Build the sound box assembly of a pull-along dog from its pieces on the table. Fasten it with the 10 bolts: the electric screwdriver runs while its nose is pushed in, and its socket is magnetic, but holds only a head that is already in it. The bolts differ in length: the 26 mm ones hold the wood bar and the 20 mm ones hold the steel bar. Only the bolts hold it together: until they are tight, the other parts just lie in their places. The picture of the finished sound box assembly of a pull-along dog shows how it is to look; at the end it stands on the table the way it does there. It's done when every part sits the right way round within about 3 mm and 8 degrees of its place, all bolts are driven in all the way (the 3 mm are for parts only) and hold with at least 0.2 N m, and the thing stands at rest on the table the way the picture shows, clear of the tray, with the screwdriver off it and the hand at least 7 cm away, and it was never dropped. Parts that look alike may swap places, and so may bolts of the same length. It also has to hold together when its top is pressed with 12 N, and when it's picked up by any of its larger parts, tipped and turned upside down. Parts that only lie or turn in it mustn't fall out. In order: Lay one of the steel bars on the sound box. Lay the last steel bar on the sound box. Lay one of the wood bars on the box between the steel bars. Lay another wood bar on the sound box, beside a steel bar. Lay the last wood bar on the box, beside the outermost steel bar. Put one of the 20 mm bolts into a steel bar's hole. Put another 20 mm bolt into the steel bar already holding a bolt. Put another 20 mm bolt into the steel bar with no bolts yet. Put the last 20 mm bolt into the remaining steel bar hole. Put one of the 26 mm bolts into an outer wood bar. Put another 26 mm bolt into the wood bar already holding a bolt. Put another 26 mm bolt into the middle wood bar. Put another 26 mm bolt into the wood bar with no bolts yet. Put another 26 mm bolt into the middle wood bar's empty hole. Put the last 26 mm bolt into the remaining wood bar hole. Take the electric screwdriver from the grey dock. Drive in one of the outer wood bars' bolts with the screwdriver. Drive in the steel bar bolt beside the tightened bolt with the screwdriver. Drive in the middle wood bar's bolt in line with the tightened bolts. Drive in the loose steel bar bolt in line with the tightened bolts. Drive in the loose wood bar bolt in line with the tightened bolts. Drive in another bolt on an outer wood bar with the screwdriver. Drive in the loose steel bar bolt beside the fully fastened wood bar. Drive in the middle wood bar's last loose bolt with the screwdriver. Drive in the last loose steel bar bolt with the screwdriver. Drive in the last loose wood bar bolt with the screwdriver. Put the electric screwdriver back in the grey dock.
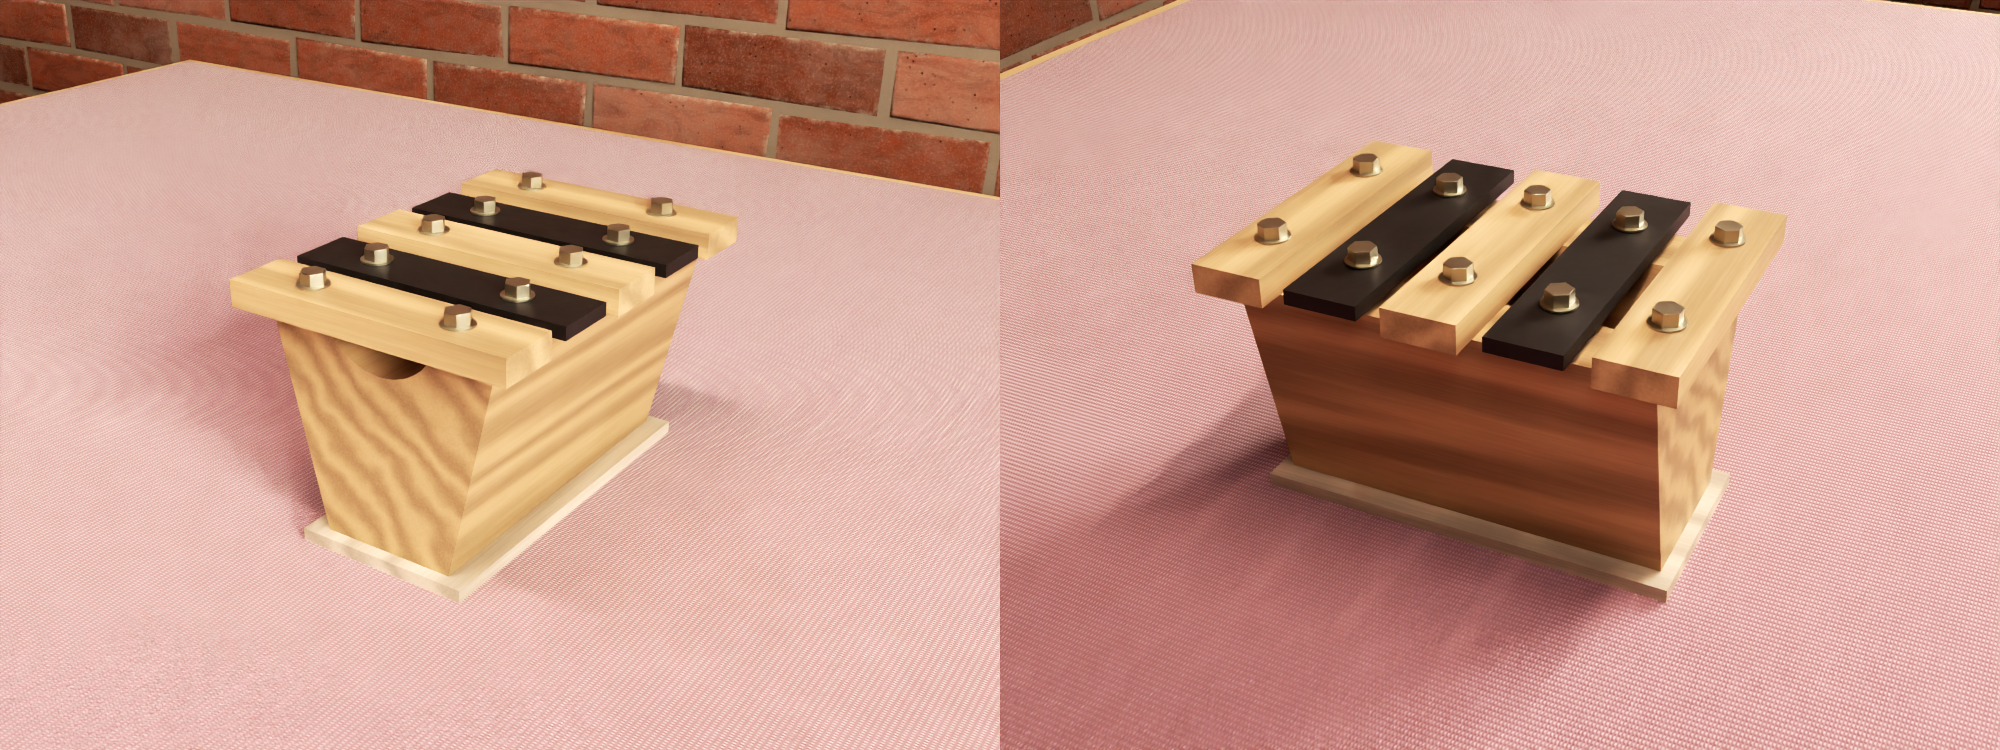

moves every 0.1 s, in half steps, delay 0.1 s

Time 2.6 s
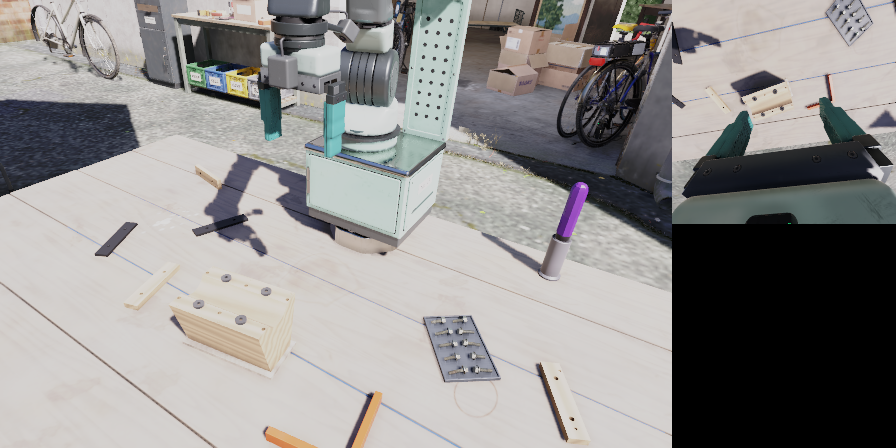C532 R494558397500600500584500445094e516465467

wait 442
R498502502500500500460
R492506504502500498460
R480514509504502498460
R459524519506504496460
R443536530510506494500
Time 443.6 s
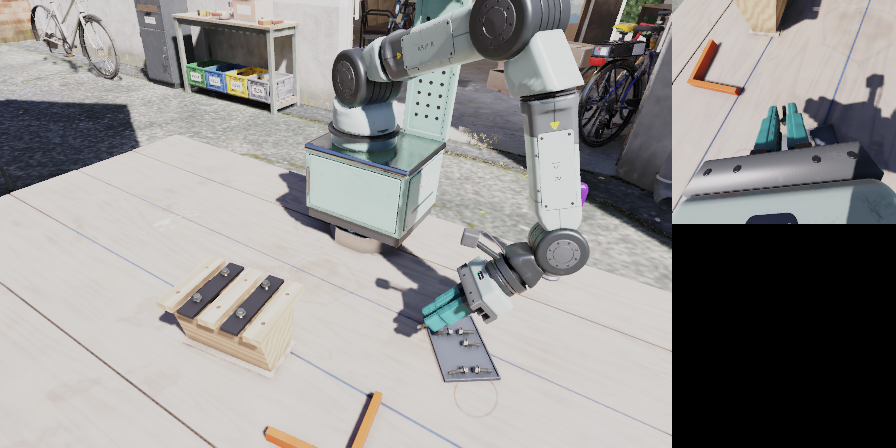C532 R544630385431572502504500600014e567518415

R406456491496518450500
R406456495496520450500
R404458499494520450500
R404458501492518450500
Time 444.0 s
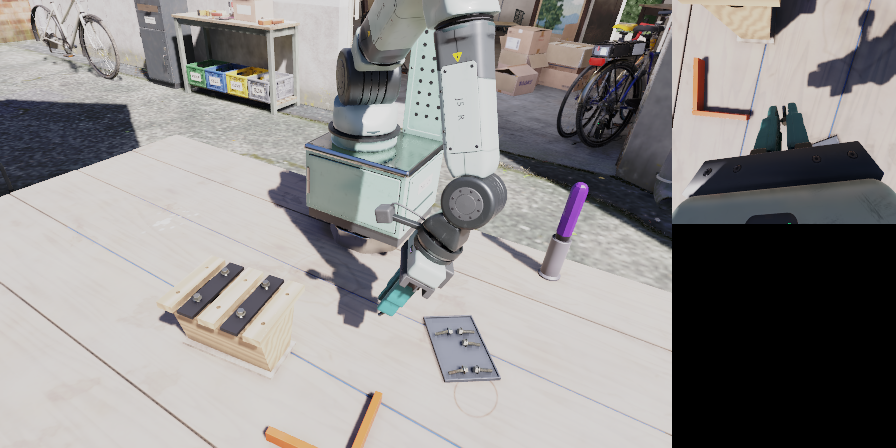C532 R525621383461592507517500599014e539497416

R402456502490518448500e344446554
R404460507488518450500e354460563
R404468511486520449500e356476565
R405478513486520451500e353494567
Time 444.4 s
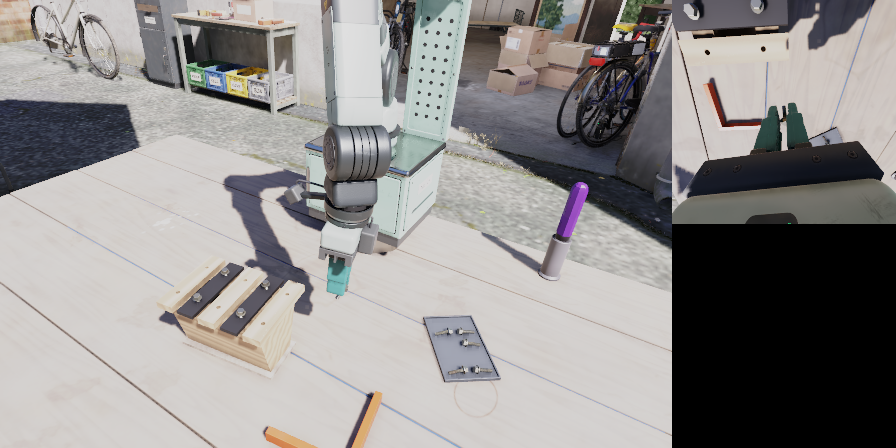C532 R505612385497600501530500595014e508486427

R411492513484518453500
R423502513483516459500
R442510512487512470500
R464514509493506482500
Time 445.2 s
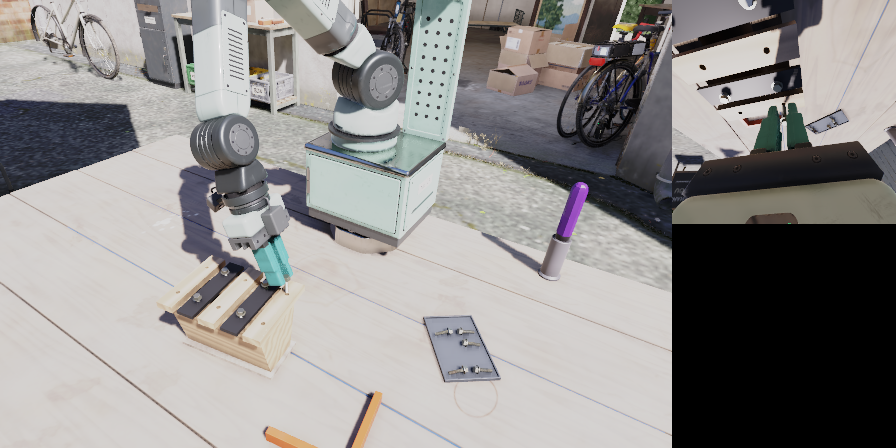C532 R485613389532593484544500590014e467493446

hold
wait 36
R500504500502500498500e504502492
R502508500504500498500
R502510500
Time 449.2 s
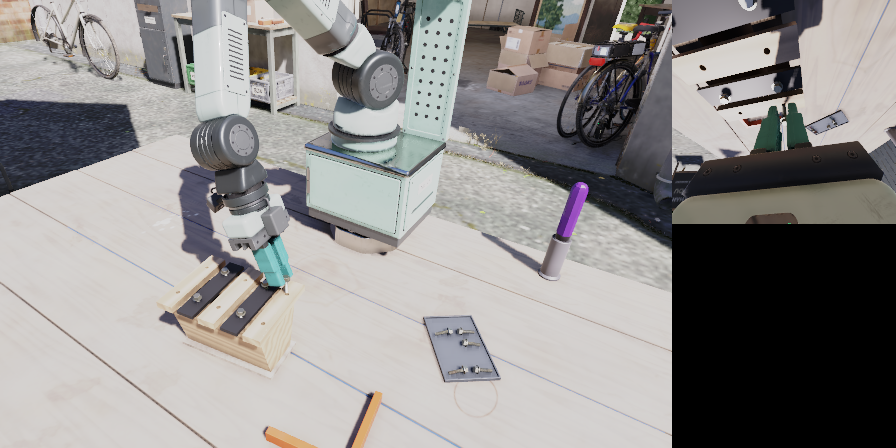C532 R485614389532593485544499590014e468493445

R500508500
R500510500
R500510500
R502512500
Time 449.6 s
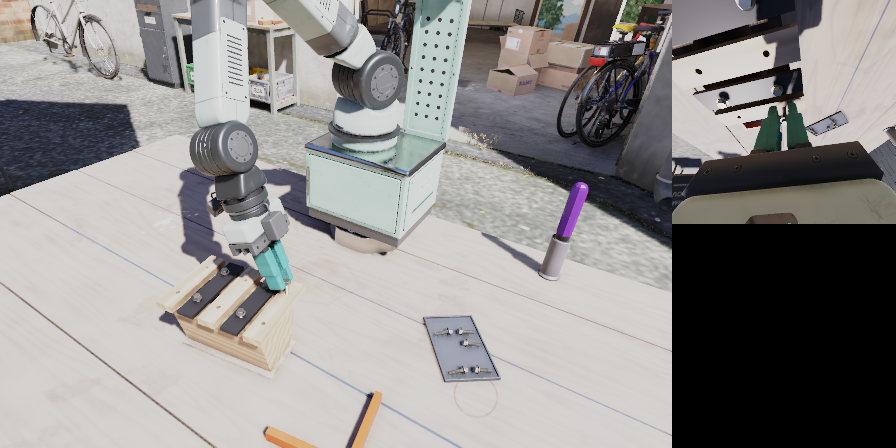C532 R485616388533594486544498590014e468494444

R500512500
R500512498
R500510498
hold
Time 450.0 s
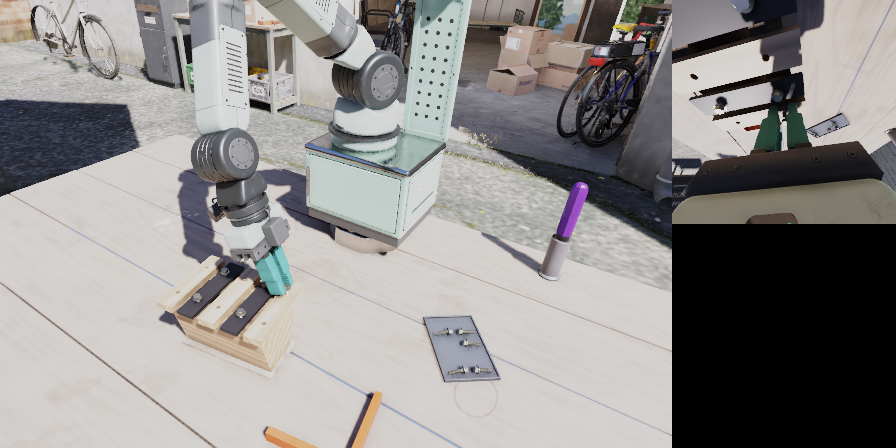C532 R485618388533594486544498590014e467496442

hold
hold
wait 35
R500500500500500500515
R500500500500500500504
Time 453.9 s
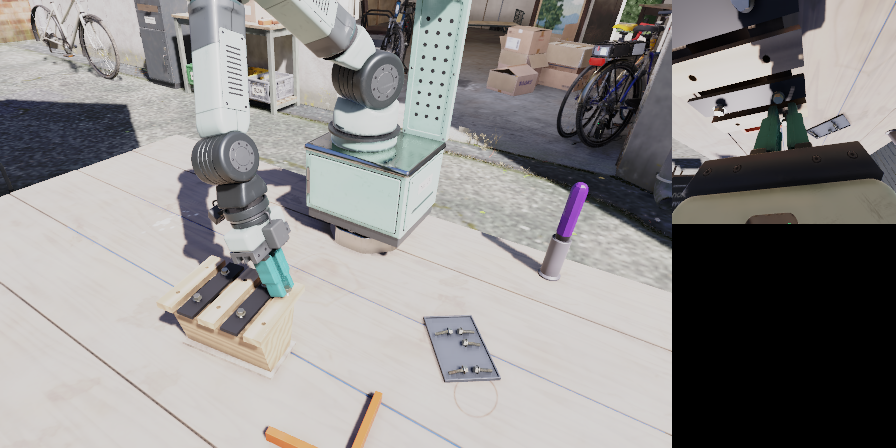C532 R485619388533594486544498590014e467496442

hold
hold
hold
hold
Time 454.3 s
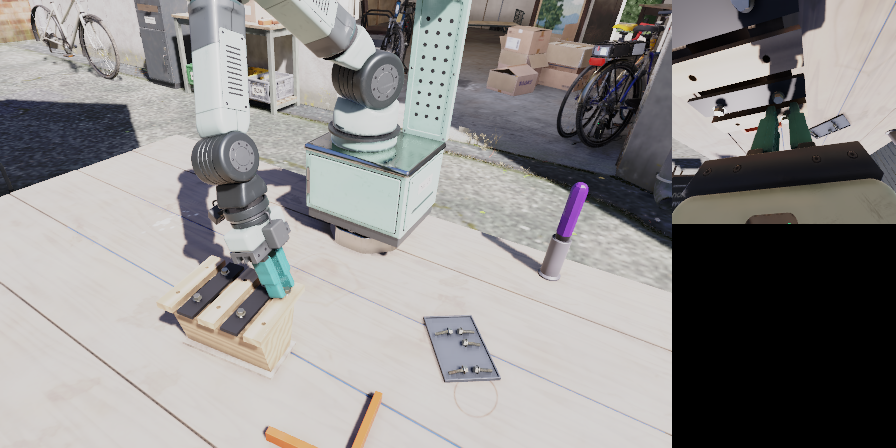C532 R485619388533594486544498590018e467496442

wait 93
R500498500
R500494500
R502484500
R504472500
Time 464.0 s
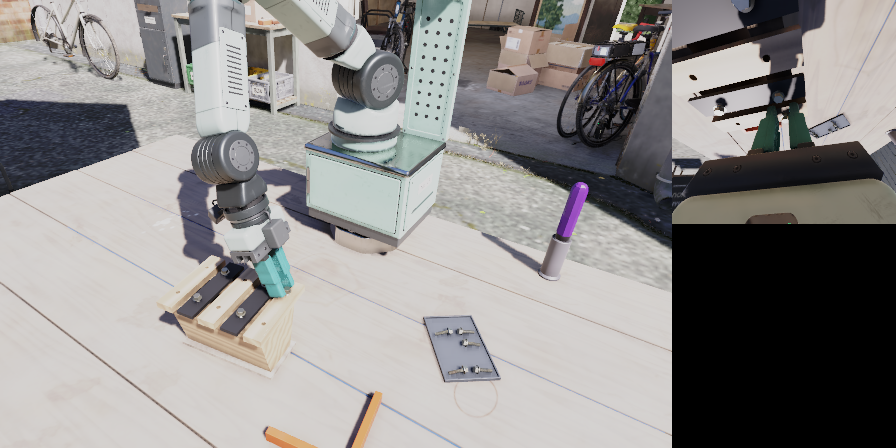C532 R485618388533594486544498590018e467496442

R514466497502496506500
R530468491505492514500
R552478488509488522500
R572492489513484532500
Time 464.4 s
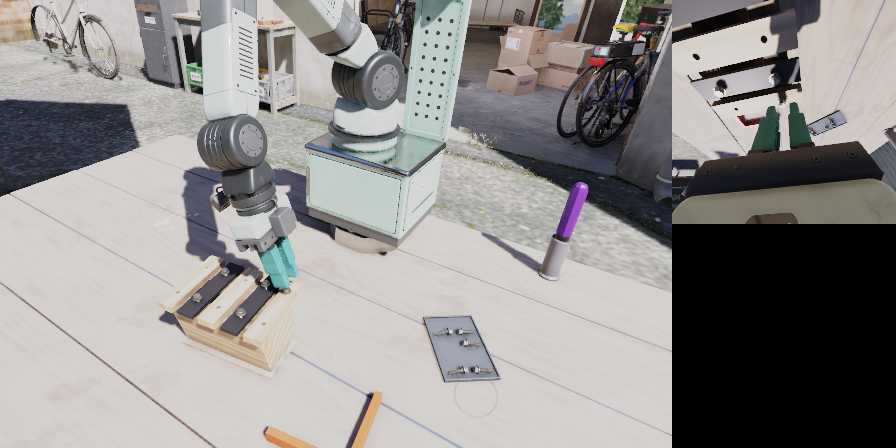C532 R488612387529595489541498591018e474490442

R584508491513482538500
R590520491512480542500e638496437
R588530493512480542500e630512441
R588536495510480544500
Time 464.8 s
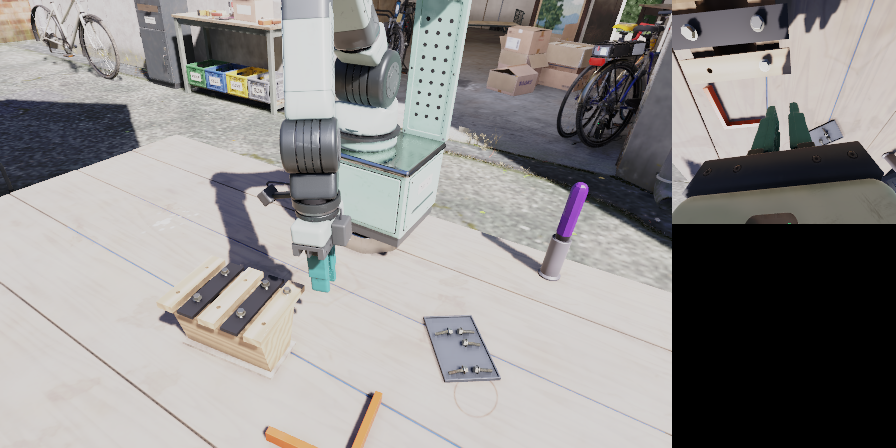C532 R505613385504600500530499595018e500486429

R590540501508478544500
R588538509506478544500e659540470
R592538515504480544500
R591538517502480546500
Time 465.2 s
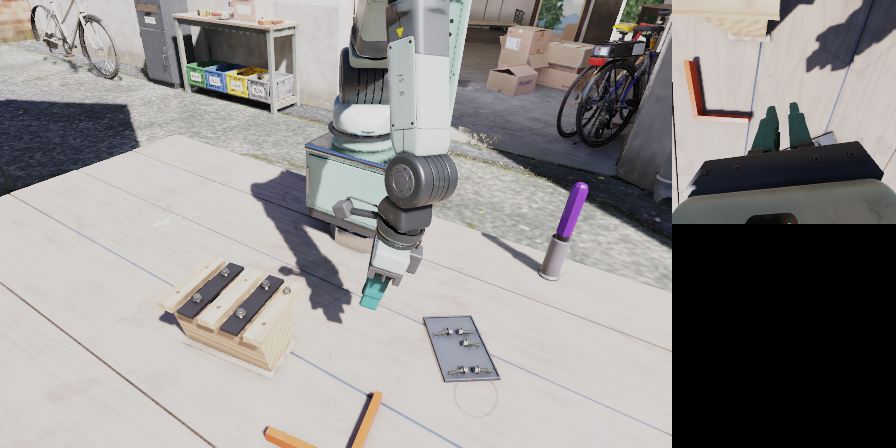C532 R523621385473596506516499599018e531492419

R591542517502480546500
R589546521500478546500
R583548525498480544500
R581548531496480542500
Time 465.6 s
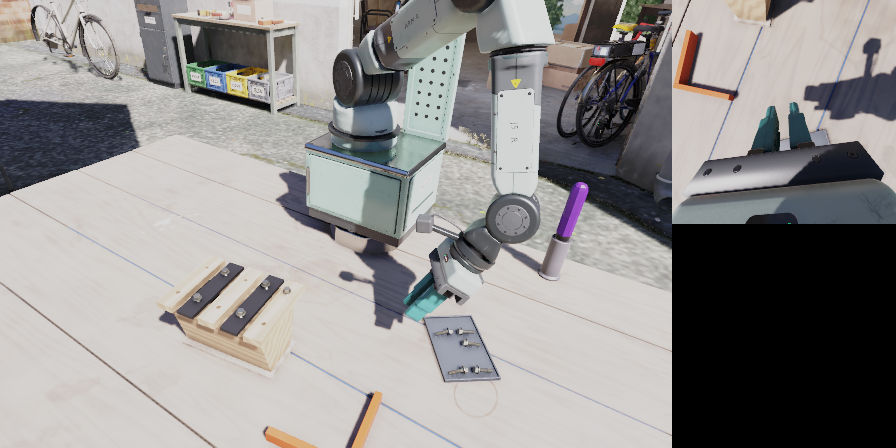C532 R541629388443582502502499600018e562506418

R569544529497484536500
R553538522497486528500
R534530513497492518500
R520520509500496510500
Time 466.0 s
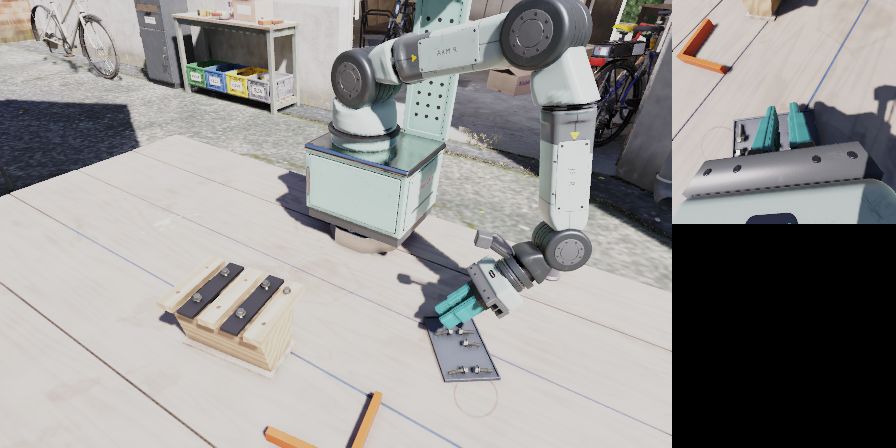C532 R556638394424565492490500599018e583525424

R508510502500498504500
R502504500
hold
hold
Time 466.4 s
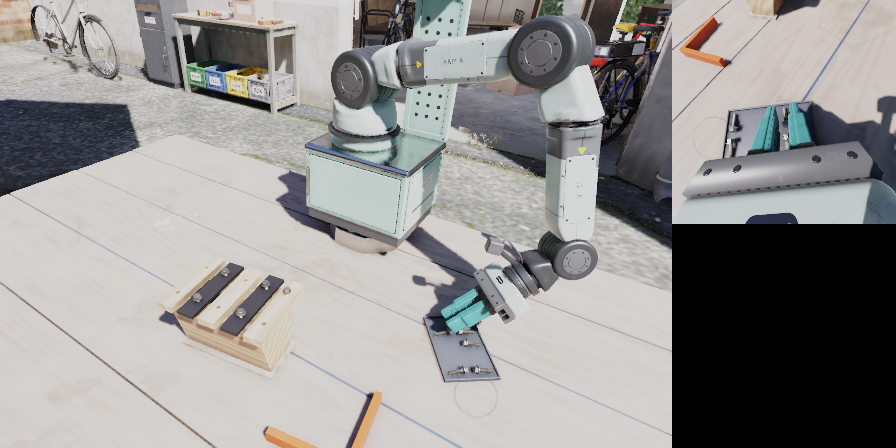C532 R558641395421561490487500599018e587530425

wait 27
R500504500
R500508500
R500514500
R500518500
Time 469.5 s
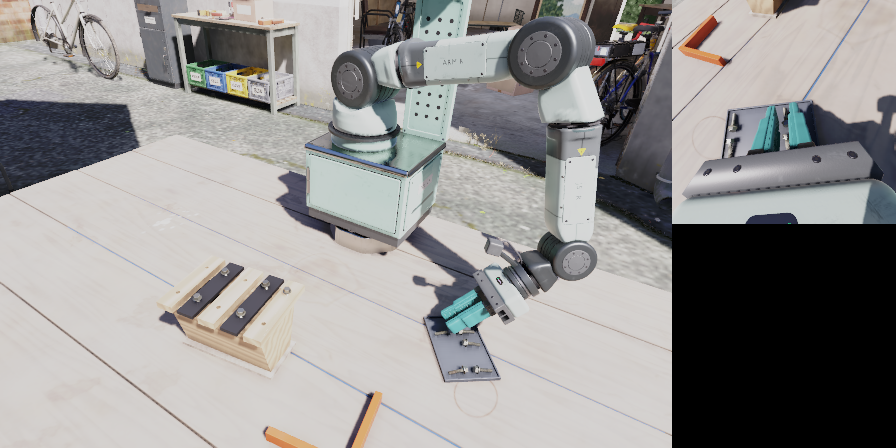C532 R558642395421561490488500599018e587530425

R498518500
R498516500
R500508500
hold
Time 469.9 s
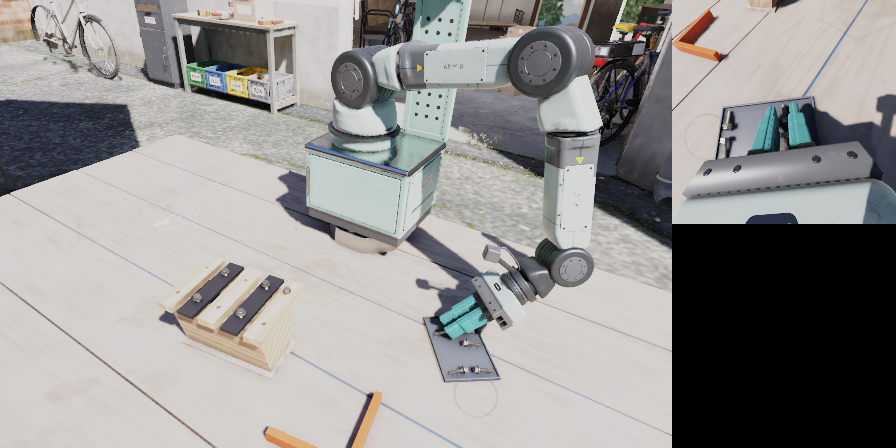C532 R558645395421561490488500599018e587533424

R500500500500500500482
hold
hold
hold
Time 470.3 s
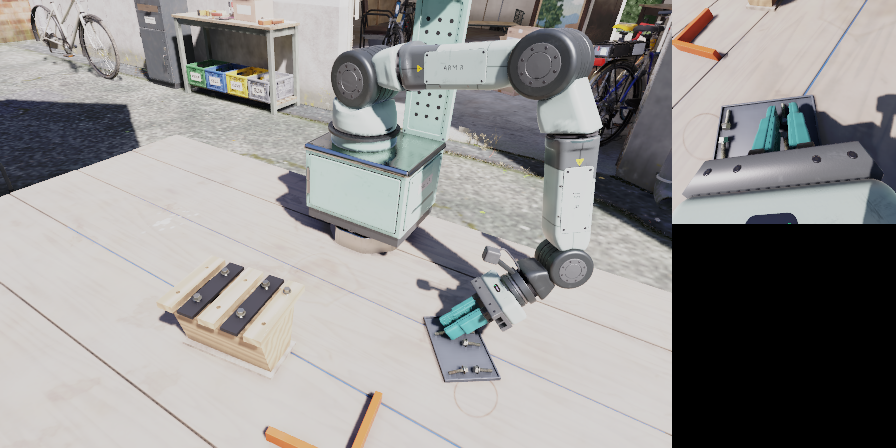C532 R558646395421561490488500599014e587534424

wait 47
R500498500
R500492500
R498482500500500498500
R492470498500502496500
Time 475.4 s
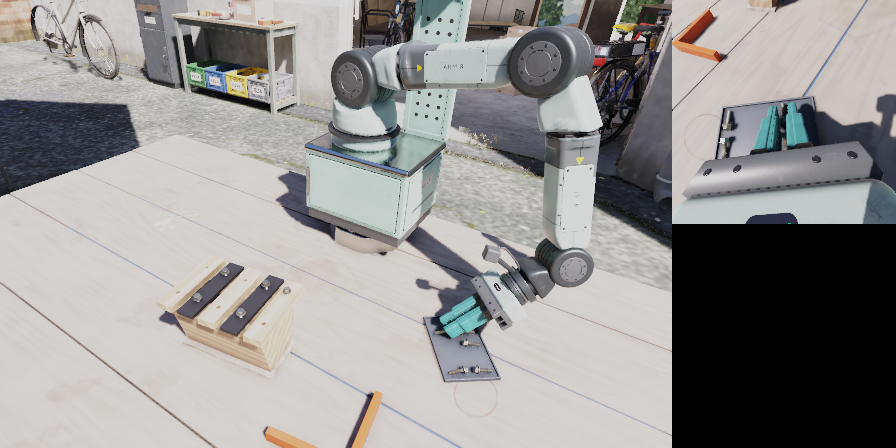C532 R558645395422561490488500599014e587533424

R476460493502504488500
R460454487503508480500
R443456480503512472500
R427458475503514464500
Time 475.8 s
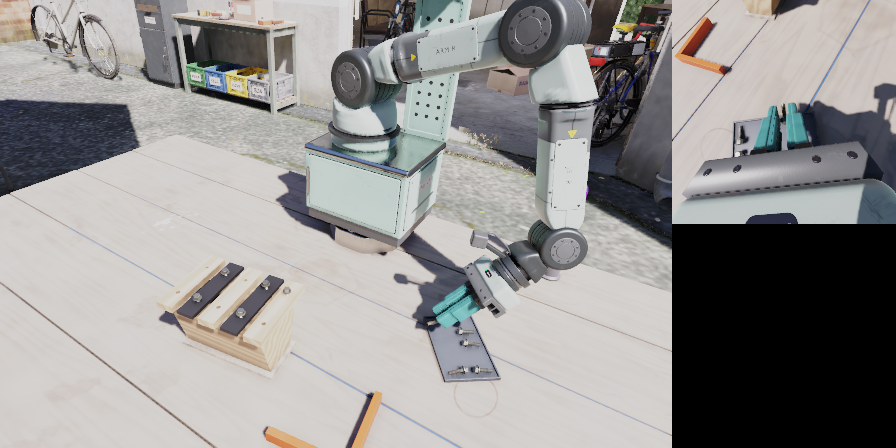C532 R552636393428569494491500600014e581522423

R417460473504516458500
R413458473502516456500
R415458473500516456500
R415458473500516456500
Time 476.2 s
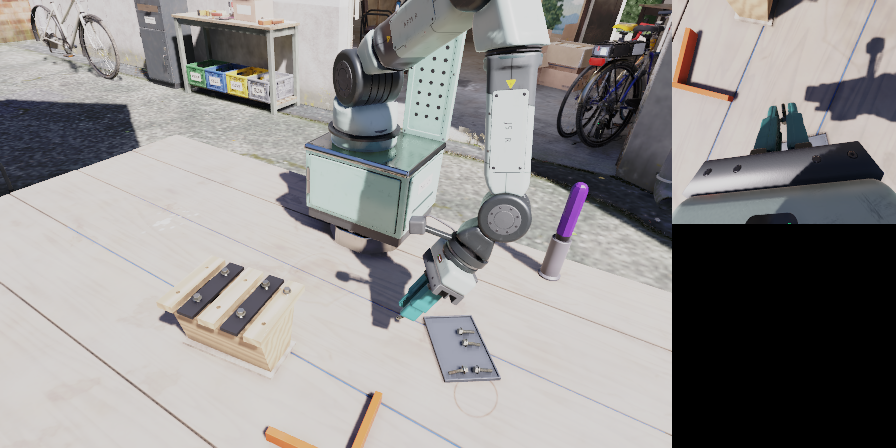C532 R533627387455589502504500600014e550500417

R413460473498516456500
R409460473498518456500
R413462473496516456500
R411460473494516456500
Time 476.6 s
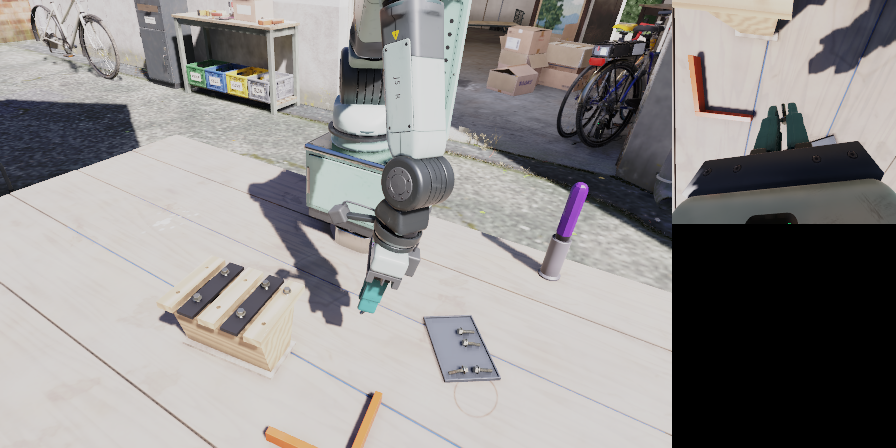C532 R517619382481598503514499599014e525492419

R415464475494516458500
R415466475492518458500
R413474475490518456500
R407480473488518454500
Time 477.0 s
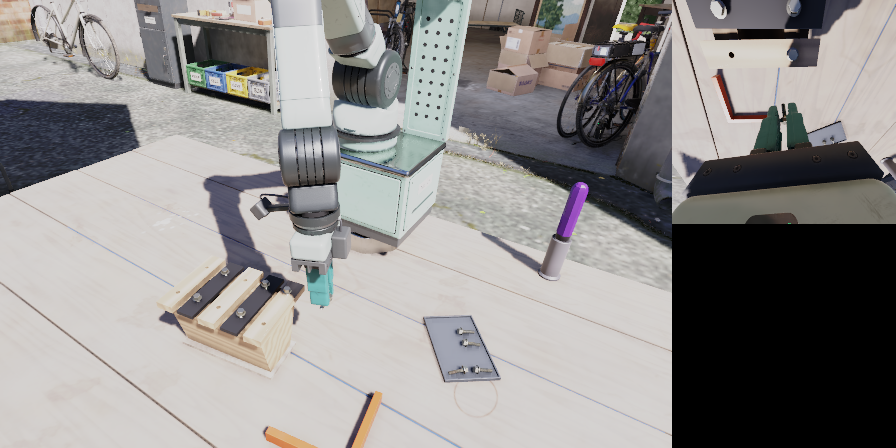C532 R500612377511599497526500597014e492490428

R411492473488516456500
R421504475487514462500
R441514482491512472500
R462520489493508482500
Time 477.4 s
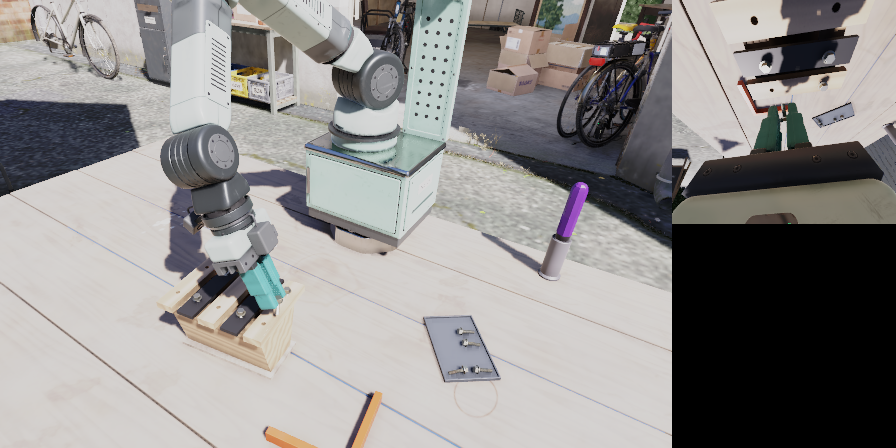C532 R482611372539591486536499593014e463501440

R480518493496504490500
R490514498
hold
hold
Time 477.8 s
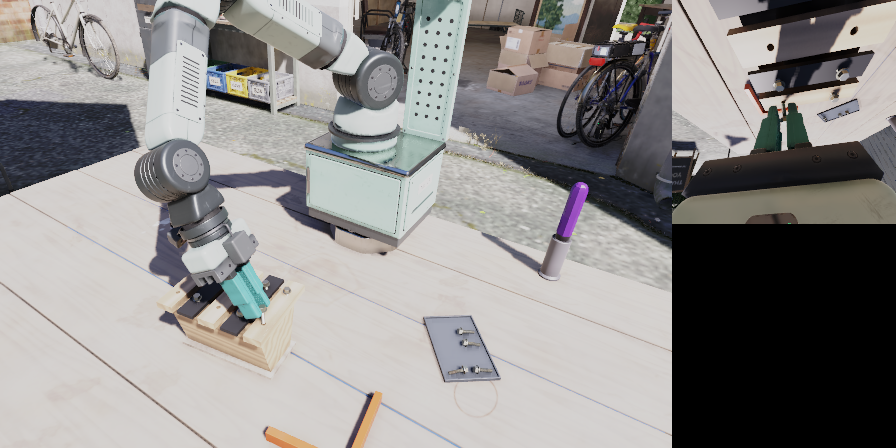C532 R478614371544588483538499592014e456509443

hold
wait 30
R500502500
R500504500502500498500
R500506500
